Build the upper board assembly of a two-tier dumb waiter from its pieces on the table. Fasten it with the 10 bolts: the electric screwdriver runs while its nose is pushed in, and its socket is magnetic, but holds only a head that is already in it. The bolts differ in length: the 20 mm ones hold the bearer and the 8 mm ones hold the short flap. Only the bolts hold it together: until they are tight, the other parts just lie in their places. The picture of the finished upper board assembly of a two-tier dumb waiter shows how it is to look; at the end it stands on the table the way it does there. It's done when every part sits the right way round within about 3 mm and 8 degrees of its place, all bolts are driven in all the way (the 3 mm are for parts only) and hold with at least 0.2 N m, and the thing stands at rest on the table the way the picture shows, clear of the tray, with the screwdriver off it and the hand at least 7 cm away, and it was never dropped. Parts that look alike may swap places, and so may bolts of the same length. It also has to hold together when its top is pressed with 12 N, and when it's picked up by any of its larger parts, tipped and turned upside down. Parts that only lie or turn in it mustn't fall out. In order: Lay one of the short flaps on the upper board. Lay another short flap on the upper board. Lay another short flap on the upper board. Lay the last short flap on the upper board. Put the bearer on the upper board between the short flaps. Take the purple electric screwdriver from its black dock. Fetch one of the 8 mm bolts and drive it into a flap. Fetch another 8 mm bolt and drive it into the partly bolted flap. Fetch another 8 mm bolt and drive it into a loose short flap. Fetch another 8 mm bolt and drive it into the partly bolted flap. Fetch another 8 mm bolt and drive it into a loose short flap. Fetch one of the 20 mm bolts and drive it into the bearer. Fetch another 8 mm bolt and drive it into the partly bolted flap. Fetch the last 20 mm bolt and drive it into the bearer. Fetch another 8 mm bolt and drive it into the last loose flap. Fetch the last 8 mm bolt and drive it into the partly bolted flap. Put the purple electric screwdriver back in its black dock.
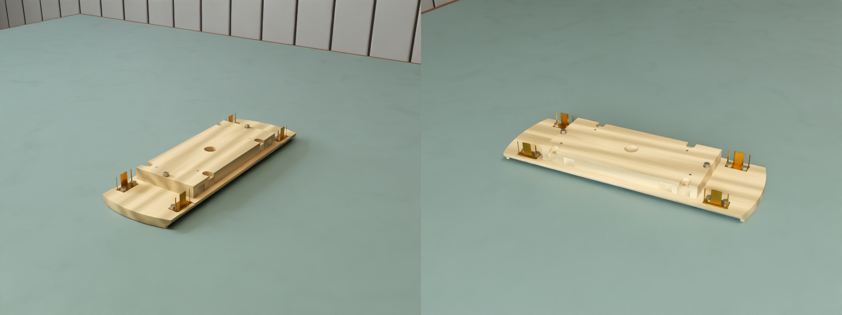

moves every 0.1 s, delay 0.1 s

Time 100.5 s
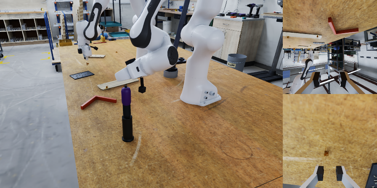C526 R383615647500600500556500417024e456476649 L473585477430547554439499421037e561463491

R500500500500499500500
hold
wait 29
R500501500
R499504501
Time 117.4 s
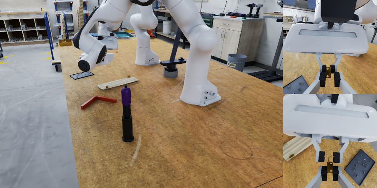C526 R429588579491579439400494507011e490464652 L429585576514503599599499486017e501495503

hold
L500500501
L500500500500500500484
hold
L500500500
hold
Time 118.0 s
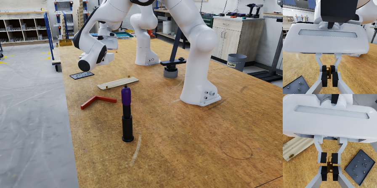C526 R429588579491579439400494507011e490464652 L429585576514503599599499486000e501495503

hold
hold
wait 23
R500500500500500500514
hold
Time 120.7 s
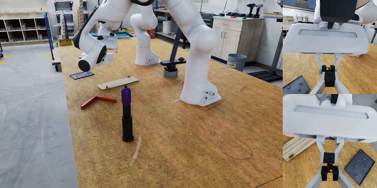C526 R429588579491579439400494507012e490464652 L429585576514503599599499486000e501495503

hold
hold
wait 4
L500500499
R500498502 L500500498
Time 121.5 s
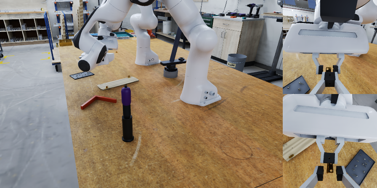C526 R429588579491579439400494507025e490464652 L429585576514503599599499486000e501495503

R500495504 L500499496
R501490507 L500499494
R501489511500499501500 L502500491498501501500
R498490515500498502500 L509504489495502503500
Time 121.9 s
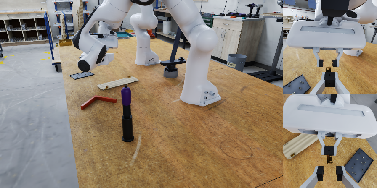C526 R429584583491579439400493506025e495463656 L430585573515505599599500485000e501494502

R494493521502496503500 L518509488491504506500
R490497529504492506500 L528516491486507509500
R486502537505488508510e503499515 L536520492481510512500
R483506543506485510500 L545525490478513514500
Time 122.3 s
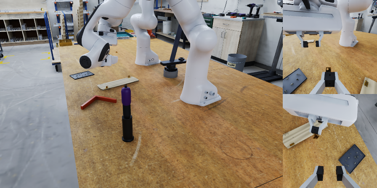C526 R425583594491581442401486494025e498463662 L441591569521525594597509476000e507488504

R483508546506483511500 L548526487477515514500
R485508546507483510500 L547525488478516512500
R486508546507484510500 L545524488479518510500
R487509548507483510500 L546525489479521509500
